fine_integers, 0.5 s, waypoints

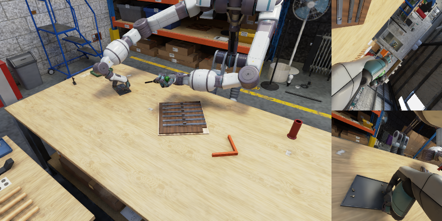R 552 -628 15, -5 -4 -100, -69 73 1, 1, tips 24 43 133, 27 73 136, 9 54 93. L 628 -252 295, 44 -26 86, -90 -6 43, 0, tips 86 -117 98, 31 -58 102, 7 -52 93. Base. Camera 1591 313 844, -70 -39 -60, -47 88 -3
55187,-62843,1475,11402,-28599,201,55,2404,4278,13303,2702,7336,13564,859,5410,9301,62801,-25239,29505,5680,1470,15344,0,8555,-11655,9792,3125,-5813,10207,687,-5222,9286,0,0,0

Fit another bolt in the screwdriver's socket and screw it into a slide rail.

54758,-62868,1154,11402,-28601,213,51,2416,4258,13333,2701,7335,13559,858,5413,9314,62821,-25238,29614,5683,1512,15333,0,8260,-11781,9838,3136,-5851,9903,703,-5264,8929,-1,-1,-1
